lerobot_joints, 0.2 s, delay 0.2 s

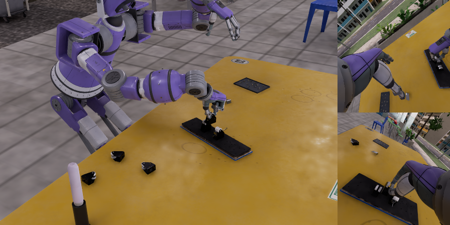R joints 109 27 -61 56 102 -76 -48, 646 -101 104, -8 13 -99, 33 94 9, 6, tips 15 31 124, 16 60 126, 7 45 63, -10 43 56. L joints 125 25 -45 95 56 -115 49, 572 108 341, 0 0 -100, -100 0 0, 96, tips 15 12 123, 21 -106 124, 4 -106 125, -13 -107 122. Torso joints 304. Base. Camera 1310 -1400 905, -49 73 -48, 84 54 -3
{"right_j1.pos": 109.1, "right_j2.pos": 27.4, "right_j3.pos": -60.7, "right_j4.pos": 55.6, "right_j5.pos": 102.1, "right_j6.pos": -75.9, "right_j7.pos": -47.9, "right_grip.pos": 6, "right_thumb_x.pos": 15.3, "right_thumb_y.pos": 31.3, "right_thumb_z.pos": 124.4, "right_index_x.pos": 16.1, "right_index_y.pos": 59.6, "right_index_z.pos": 126.3, "right_middle_x.pos": 6.7, "right_middle_y.pos": 45.1, "right_middle_z.pos": 62.7, "right_ring_x.pos": -10.0, "right_ring_y.pos": 42.8, "right_ring_z.pos": 55.7, "left_j1.pos": 124.7, "left_j2.pos": 25.3, "left_j3.pos": -45.2, "left_j4.pos": 95.1, "left_j5.pos": 56.1, "left_j6.pos": -115.5, "left_j7.pos": 48.7, "left_grip.pos": 100, "left_thumb_x.pos": 15.0, "left_thumb_y.pos": 12.0, "left_thumb_z.pos": 123.1, "left_index_x.pos": 21.1, "left_index_y.pos": -105.7, "left_index_z.pos": 124.2, "left_middle_x.pos": 4.0, "left_middle_y.pos": -106.2, "left_middle_z.pos": 125.3, "left_ring_x.pos": -12.5, "left_ring_y.pos": -106.9, "left_ring_z.pos": 121.5, "t1.pos": 303.6, "forward.pos": 0.0, "left.pos": 0.0, "turn_left.pos": 0.0}

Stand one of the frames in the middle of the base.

{"right_j1.pos": 106.0, "right_j2.pos": 27.0, "right_j3.pos": -60.5, "right_j4.pos": 54.4, "right_j5.pos": 101.3, "right_j6.pos": -74.3, "right_j7.pos": -50.7, "right_grip.pos": 0, "right_thumb_x.pos": 16.2, "right_thumb_y.pos": 40.6, "right_thumb_z.pos": 121.5, "right_index_x.pos": 17.1, "right_index_y.pos": 50.1, "right_index_z.pos": 122.7, "right_middle_x.pos": 6.7, "right_middle_y.pos": 44.7, "right_middle_z.pos": 63.1, "right_ring_x.pos": -10.0, "right_ring_y.pos": 42.8, "right_ring_z.pos": 55.7, "left_j1.pos": 124.7, "left_j2.pos": 25.3, "left_j3.pos": -45.2, "left_j4.pos": 95.1, "left_j5.pos": 56.1, "left_j6.pos": -115.5, "left_j7.pos": 48.7, "left_grip.pos": 100, "left_thumb_x.pos": 15.0, "left_thumb_y.pos": 12.0, "left_thumb_z.pos": 123.1, "left_index_x.pos": 21.1, "left_index_y.pos": -105.7, "left_index_z.pos": 124.2, "left_middle_x.pos": 4.0, "left_middle_y.pos": -106.2, "left_middle_z.pos": 125.3, "left_ring_x.pos": -12.5, "left_ring_y.pos": -106.9, "left_ring_z.pos": 121.5, "t1.pos": 303.7, "forward.pos": 0.0, "left.pos": 0.0, "turn_left.pos": 0.0}
